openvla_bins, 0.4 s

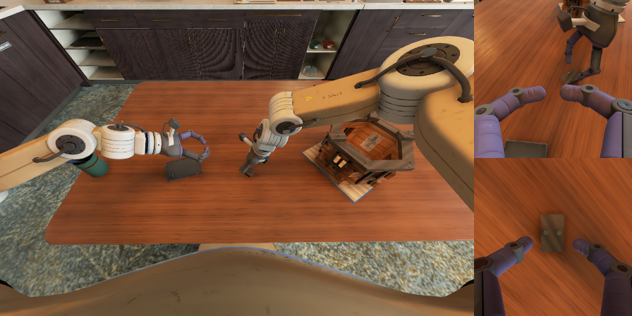R 49 30 625, -19 40 90, 70 -59 41, 48, tips 0 -32 146, 0 32 146. L -97 -40 521, 79 0 62, 41 75 -52, 15, tips 0 16 130, 0 -16 130. Base. Head 0 55. Camera 585, 0 -57 -82

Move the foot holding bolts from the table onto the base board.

124 137 147 127 125 123 97 128 128 128 128 128 128 128 128 128 128 128 128 29 128 128 128 128 128 128 128 128 128 128 128
